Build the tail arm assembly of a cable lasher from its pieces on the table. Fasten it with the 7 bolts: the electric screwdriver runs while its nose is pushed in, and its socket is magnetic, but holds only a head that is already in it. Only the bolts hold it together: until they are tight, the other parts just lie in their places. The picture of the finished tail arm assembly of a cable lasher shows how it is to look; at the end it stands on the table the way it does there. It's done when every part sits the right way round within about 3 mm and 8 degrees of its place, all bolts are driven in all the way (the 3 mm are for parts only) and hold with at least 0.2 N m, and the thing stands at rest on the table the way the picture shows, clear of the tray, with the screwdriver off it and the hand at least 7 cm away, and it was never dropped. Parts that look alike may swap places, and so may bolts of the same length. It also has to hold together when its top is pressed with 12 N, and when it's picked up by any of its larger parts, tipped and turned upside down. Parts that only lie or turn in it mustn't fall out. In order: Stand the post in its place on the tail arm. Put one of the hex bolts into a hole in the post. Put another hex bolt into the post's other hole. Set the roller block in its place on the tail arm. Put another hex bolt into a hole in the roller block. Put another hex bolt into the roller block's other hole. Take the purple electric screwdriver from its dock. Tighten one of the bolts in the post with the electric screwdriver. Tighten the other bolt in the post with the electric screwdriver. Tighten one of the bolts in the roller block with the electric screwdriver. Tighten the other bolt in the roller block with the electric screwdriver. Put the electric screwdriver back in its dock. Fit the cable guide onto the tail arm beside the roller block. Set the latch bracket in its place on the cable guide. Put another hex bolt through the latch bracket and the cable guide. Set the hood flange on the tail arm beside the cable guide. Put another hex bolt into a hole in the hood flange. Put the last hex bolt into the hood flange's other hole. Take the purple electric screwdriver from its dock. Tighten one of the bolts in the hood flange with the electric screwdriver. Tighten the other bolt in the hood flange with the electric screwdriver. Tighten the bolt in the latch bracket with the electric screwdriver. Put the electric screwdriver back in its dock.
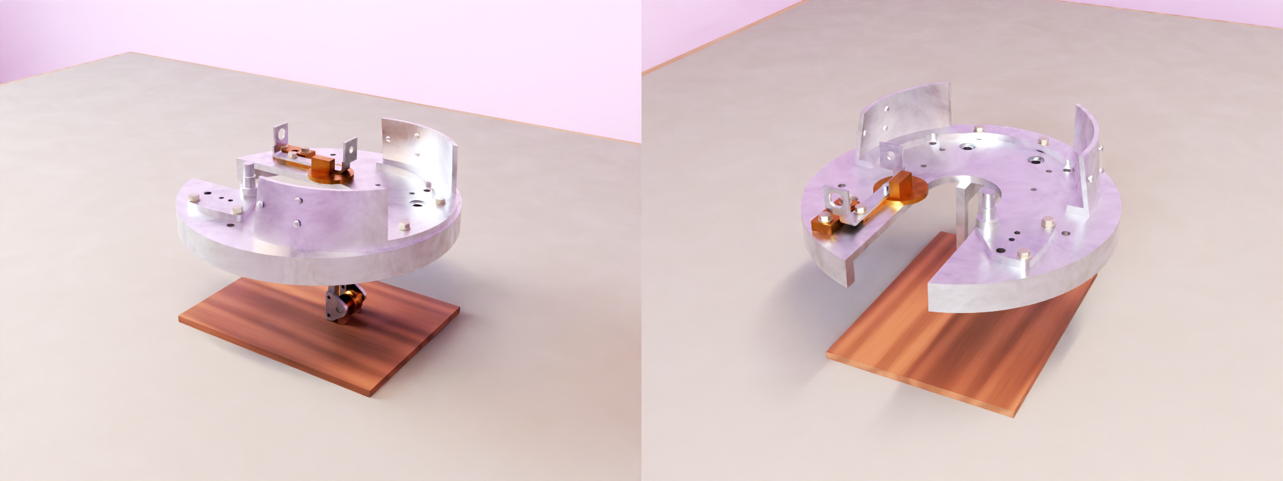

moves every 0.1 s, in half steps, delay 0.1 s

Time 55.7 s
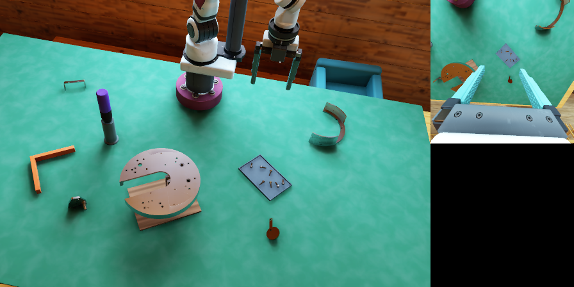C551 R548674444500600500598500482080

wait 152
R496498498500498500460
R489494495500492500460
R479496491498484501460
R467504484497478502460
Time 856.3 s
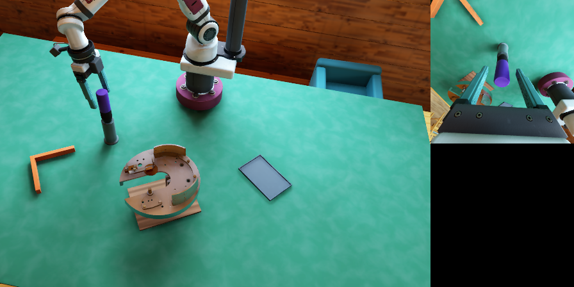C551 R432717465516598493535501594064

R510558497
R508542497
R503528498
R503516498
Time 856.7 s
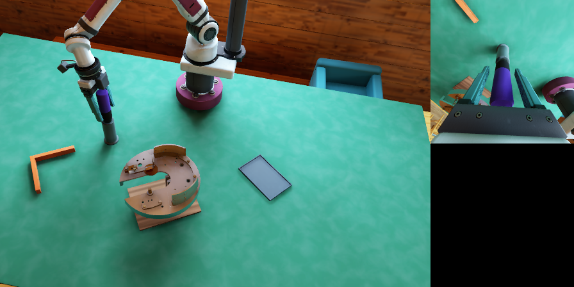C551 R434728464516598493536501593058

R502508499
R500502500
hold
R500500500500500500460
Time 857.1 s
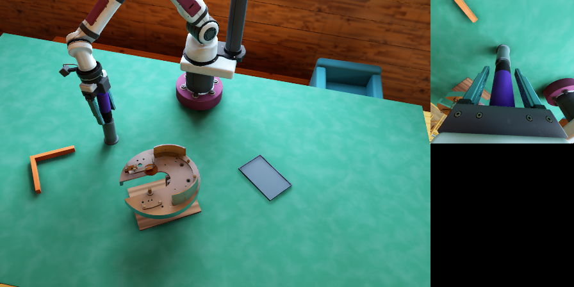C551 R435730464516598493536501593058

R500500500500500500460
R500500500500500500460
R500498500500500500460
R500500500500500500463
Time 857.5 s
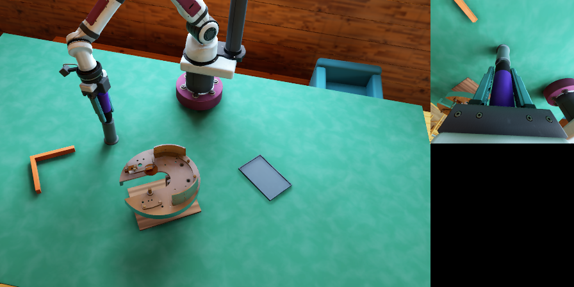C551 R435730464516598493536501593035

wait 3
R500496500
R500488500
R500476500
R500460500
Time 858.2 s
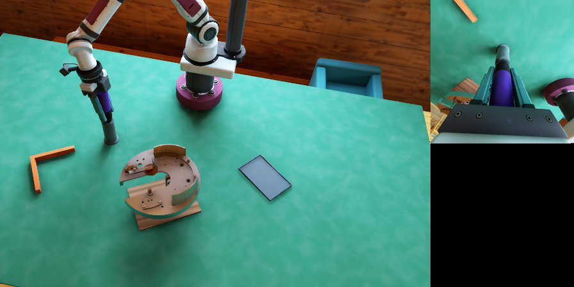C551 R435729464516598493536501593035

R499442498
R499424498
R500416500
R500416500
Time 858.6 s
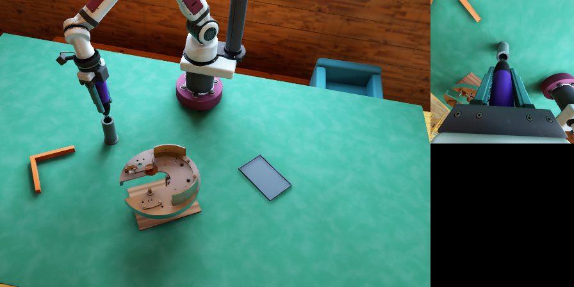C551 R435715464516598493536501593035

R500424500
R500440500
R500458500
R499478498
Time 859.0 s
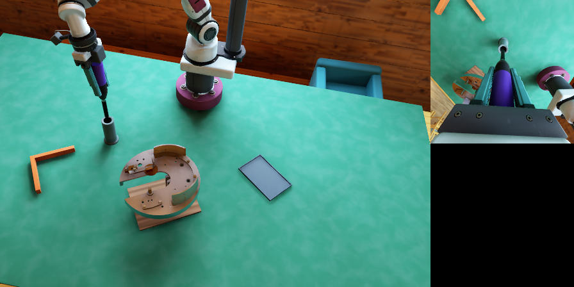C551 R435701464516598493535501593035

hold
hold
hold
hold
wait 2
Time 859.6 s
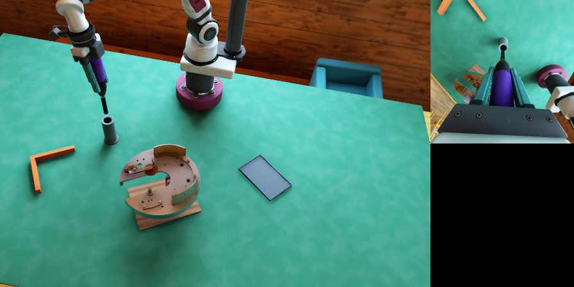C551 R435699464516598493535501594035

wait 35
R502492499
R507478495
R517468486
R536466472500502500500
R553470457500504500500
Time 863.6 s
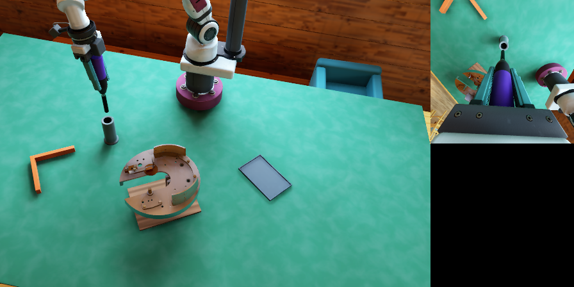C551 R437695462516598493536501593035

R565478446500506500500
R573486438499506498500
R578490437499506498500
R580492436499506498500
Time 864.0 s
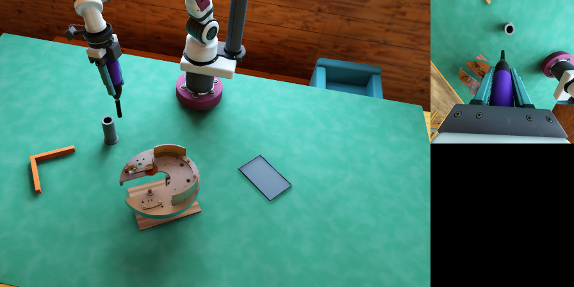C551 R452691450515599493539501592035

R580492436499508498500
R578494434499508498500
R578494434499506498500
R577494433497506500500
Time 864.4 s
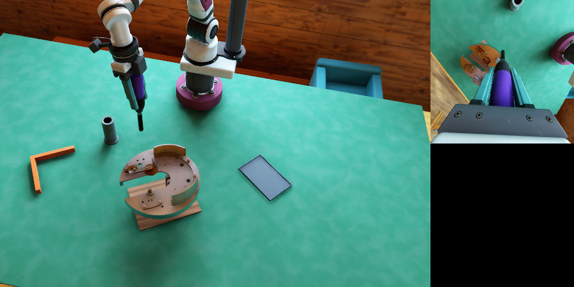C551 R469689436514599493544500590035

R580494433497506500500
R581494435498506497500
R582498436498506497500
R582502439
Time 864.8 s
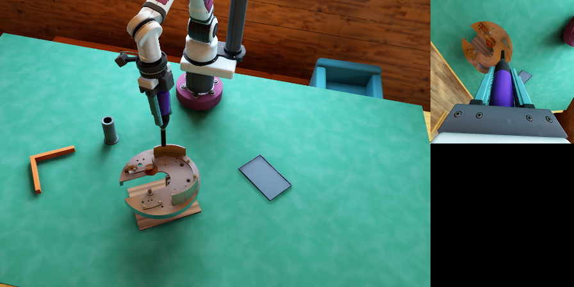C551 R483689424514599492547500588035

R580508443499504498500
R571520452499504498500
R550534467499504498500
R528540480
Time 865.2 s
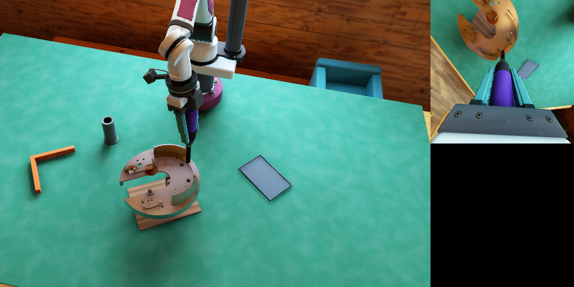C551 R501692412514599492550500587035

R511536492
R502524499
R498510501
hold
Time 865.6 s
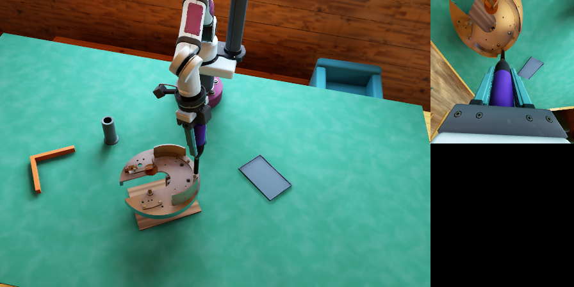C551 R504699410515599491551500586035

hold
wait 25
R499498498
hold
R498498497501500502500
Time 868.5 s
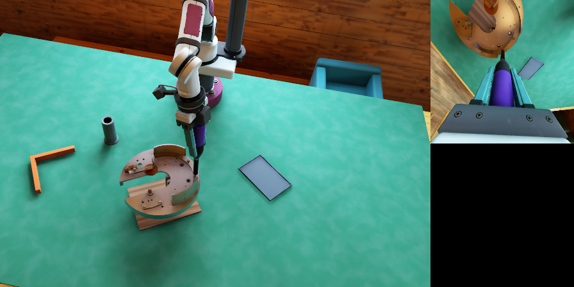C551 R503699410514599491551500586035

hold
R499498498502500499500
hold
R502500499
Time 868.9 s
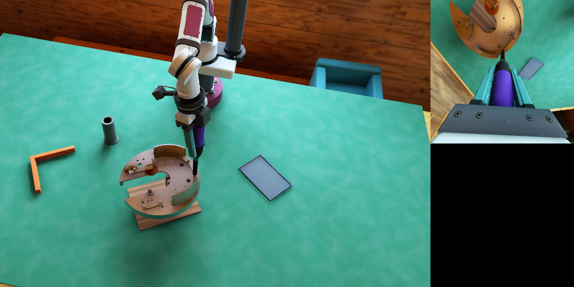C551 R503699409515599492551499586035

R502504499
R502506499
R500504500
R500502500
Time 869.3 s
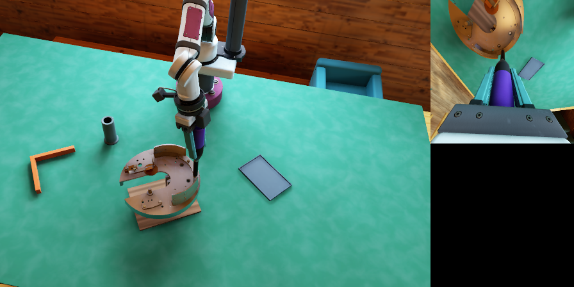C551 R503700409515599492551499586035

R500502500
R500504500
R498504501
R498502501
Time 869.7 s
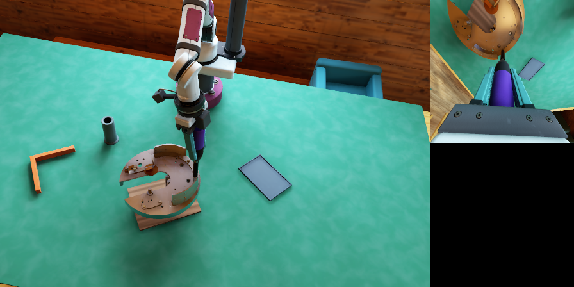C551 R503701409515599492551499586035

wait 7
R500504500
hold
R500506500
hold
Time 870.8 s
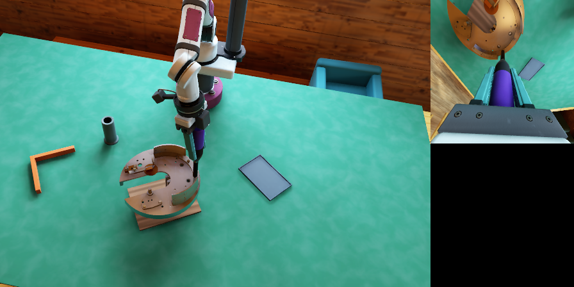C551 R503701409515599492551499586035

R500506500
hold
hold
R501506502
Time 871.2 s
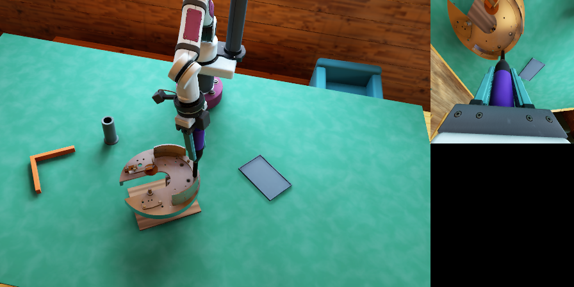C551 R503701409514599492551500586035

hold
R502506499
R502506499
hold
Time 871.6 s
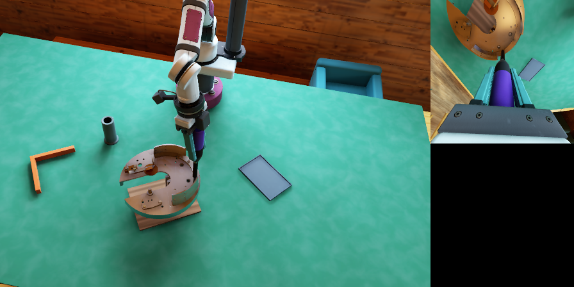C551 R503702409514599492551499586035

R500506500
hold
R500506500
hold
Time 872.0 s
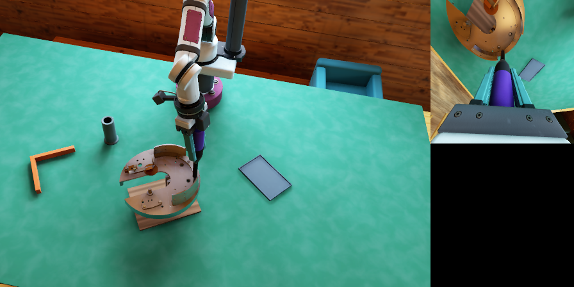C551 R503702409514599492551499586035

R502506499
R502508499
hold
hold
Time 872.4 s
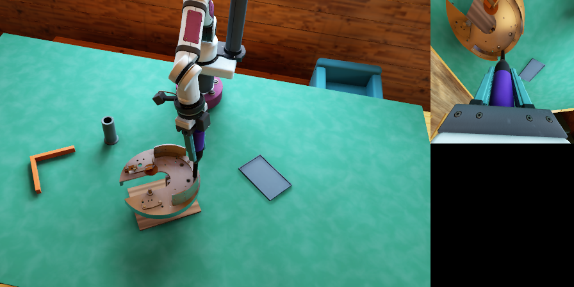C551 R503703409514599492551499586035

hold
R500506500
hold
R500508500
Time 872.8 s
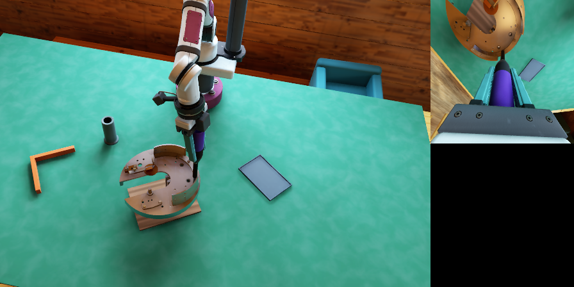C551 R503703409514599492551499586035

hold
hold
hold
hold
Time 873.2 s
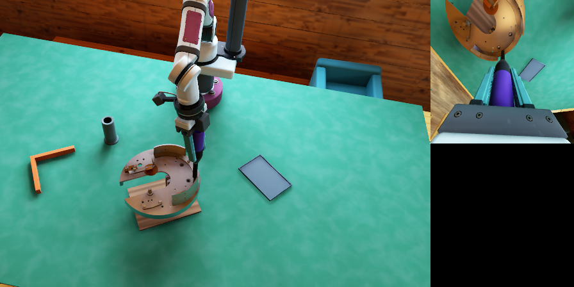C551 R503703409514599492551499586035

R502508499
hold
hold
R500508500
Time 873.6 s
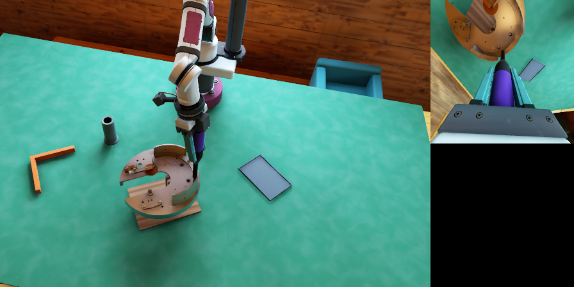C551 R503703409514599493551499586035

hold
hold
hold
hold
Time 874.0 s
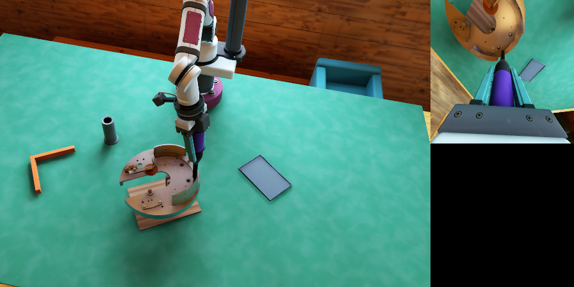C551 R503704409514599492551499586035

R502508499
hold
hold
R500508500
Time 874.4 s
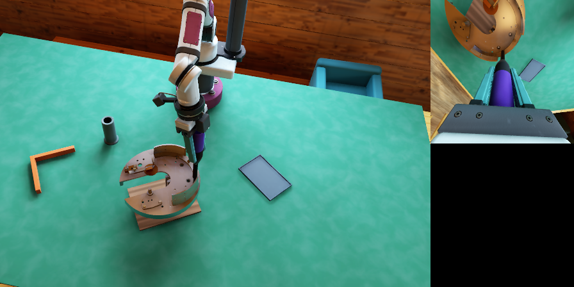C551 R503704409514599493551499586035

hold
hold
hold
R502508499
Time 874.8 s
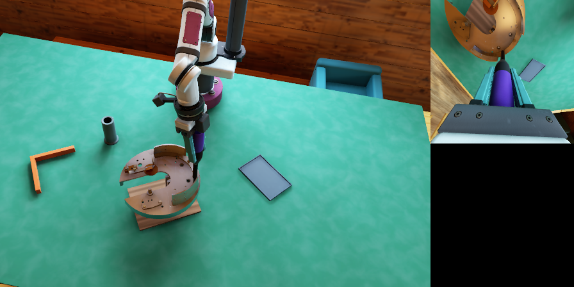C551 R503704409514599492551499586035

hold
hold
hold
R500508500
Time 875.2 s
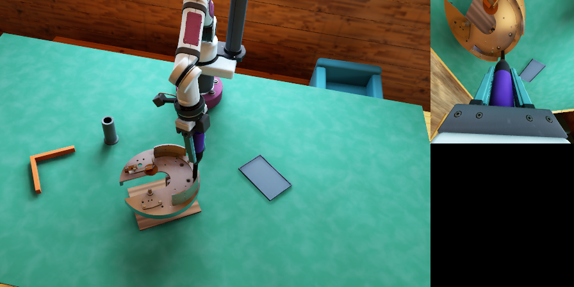C551 R503704409514599492551499586035

hold
hold
hold
hold
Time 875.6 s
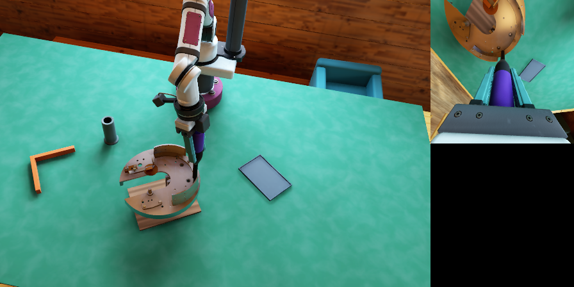C551 R503704409514599492551499586035

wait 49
R502500499
R500482500
R497464512
R487450534
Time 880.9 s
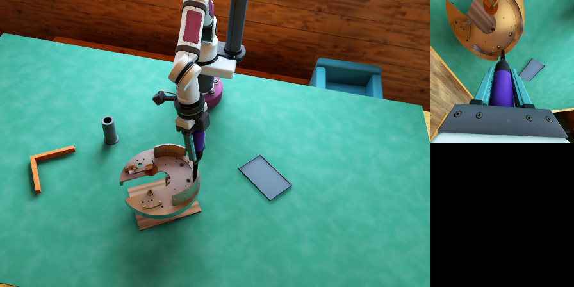C551 R503701410514599492551500586035

R480458551498500501500
R479482560
R483504552
R490516527
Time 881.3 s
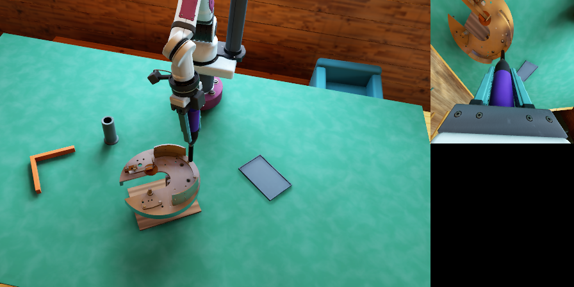C551 R499696421514599490551501586035

R496518508
R498510501500500500500
hold
hold
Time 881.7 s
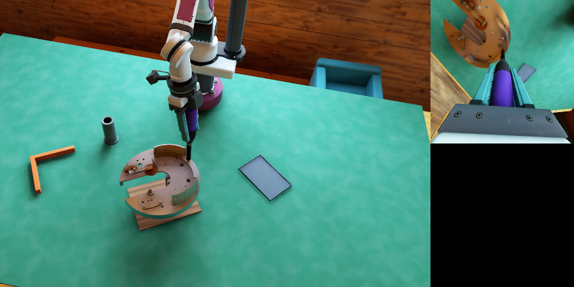C551 R498699422514599491551501586035

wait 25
R502498499501500502500
hold
R500498500502500499500
R500502500
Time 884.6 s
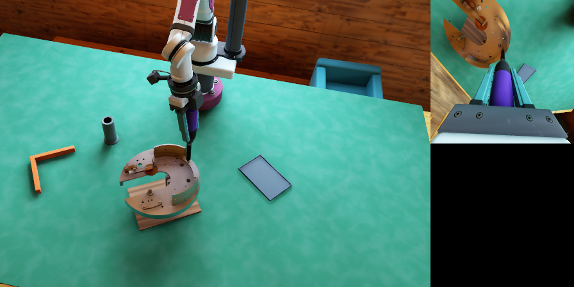C551 R499699422513599492551501586035

R500506500
R500506500
R500504500
R500502500
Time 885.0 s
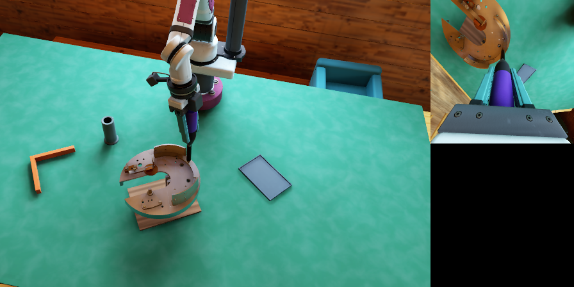C551 R499700422514599492551500586035

R500502500
hold
R500502500
hold
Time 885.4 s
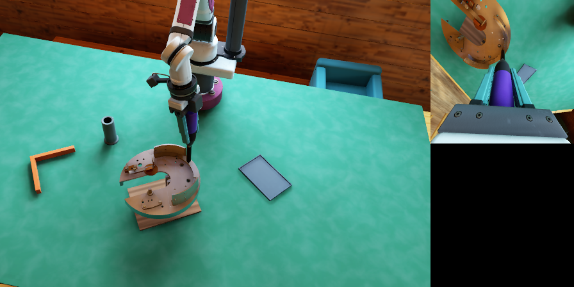C551 R499701422514599492551500586035

hold
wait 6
R500506500
hold
R500506500
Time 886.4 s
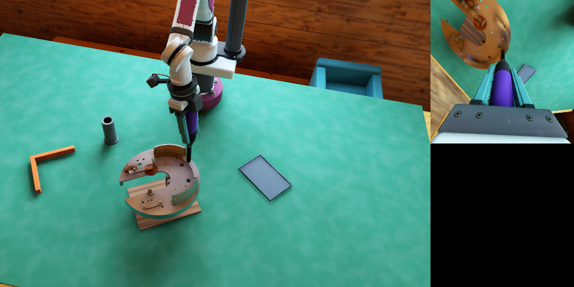C551 R499701422514599492551500586035

R501506502
R501506502
R501506502
R500506500
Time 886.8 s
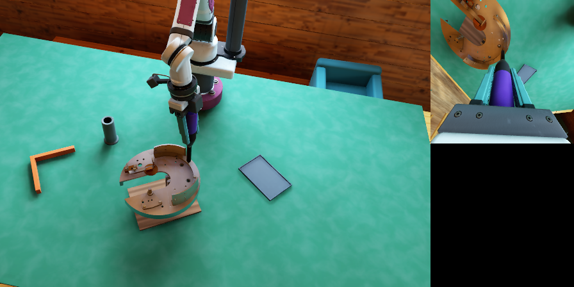C551 R499702422514599492551500586035

hold
R500506500
hold
R500506500
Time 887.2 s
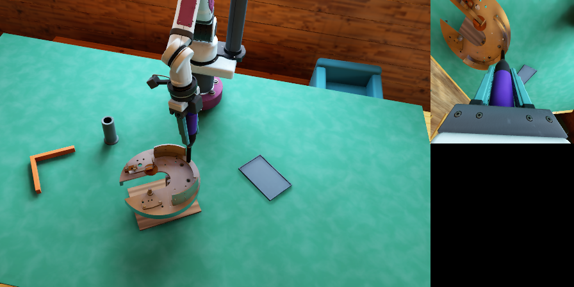C551 R499702422514599492551500586035

hold
R500506500
hold
R500506500
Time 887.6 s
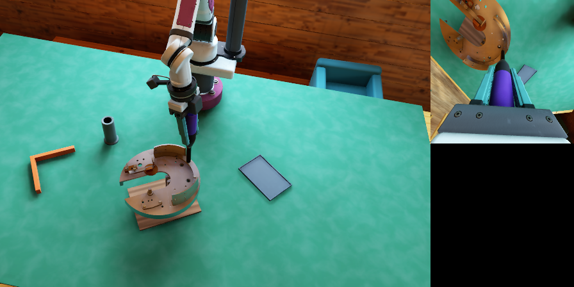C551 R499703422514599492551500586035

hold
R502508499
hold
hold
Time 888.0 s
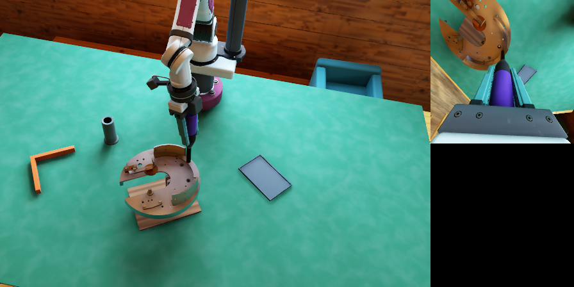C551 R499703422514599492551500586035

hold
R500506500
hold
R500506500
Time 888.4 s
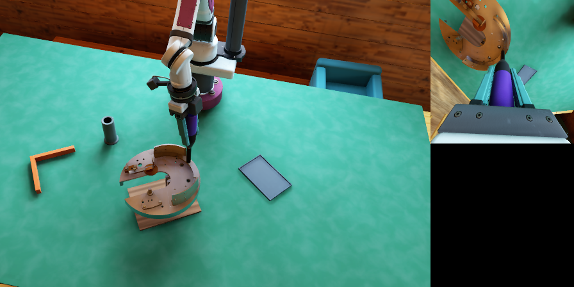C551 R499703422514599492551500586035

hold
R500508500
hold
hold
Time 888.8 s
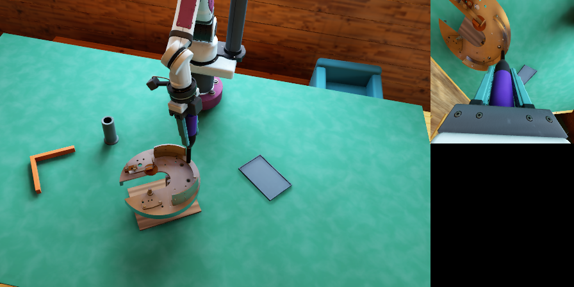C551 R499703422514599492551500586035

hold
hold
hold
hold
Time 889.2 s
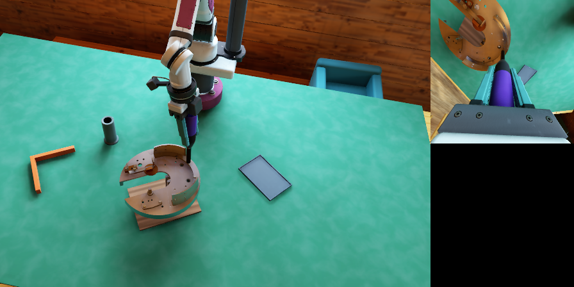C551 R499704422514599492551500586035

R500508500
hold
hold
hold
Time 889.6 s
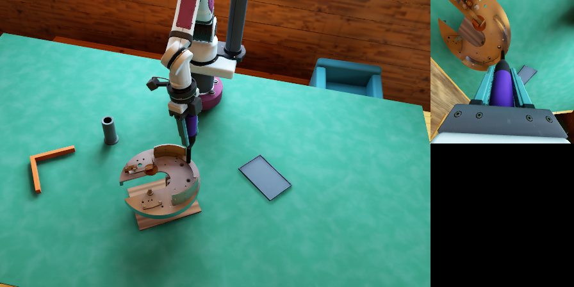C551 R499704422514599492551500586035

hold
hold
R502508499
hold
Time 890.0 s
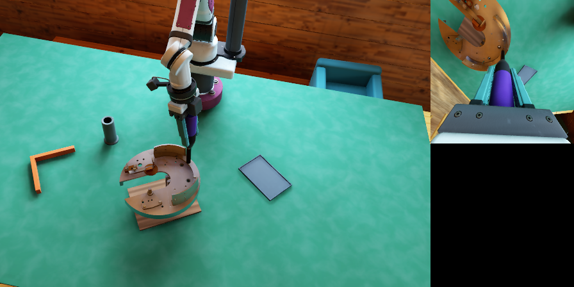C551 R499704422514599492551500586035

hold
hold
R500508500
hold
